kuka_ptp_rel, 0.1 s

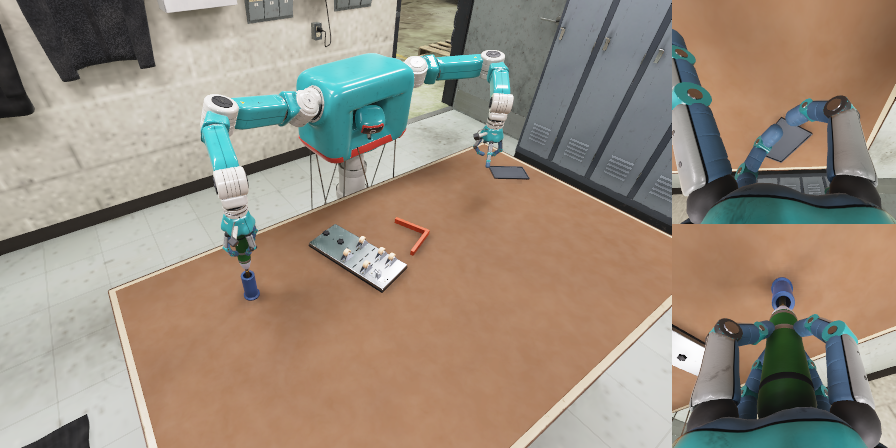R joints 50 104 -62 74 -72 82 -28, 344 -692 193, -4 -2 -100, -98 -20 4, 28, tips 0 -21 122, 22 0 122, 0 20 123, -19 0 122. L joints 71 76 -71 114 -89 81 -90, 421 328 139, -1 0 -100, -80 -60 0, 10, tips 0 12 111, 96 0 109, 0 -11 111, -96 0 109. Torso joints 408. Base. Camera 1071 -954 895, -60 48 -65, 63 78 0

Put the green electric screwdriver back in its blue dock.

R: PTP_REL {A1 -0.81, A2 -0.48, A3 -0.38, A4 0.11, A5 0.03, A6 -1.31, A7 0.13}
R: GRIP(12.8)
L: GRIP(9.7)
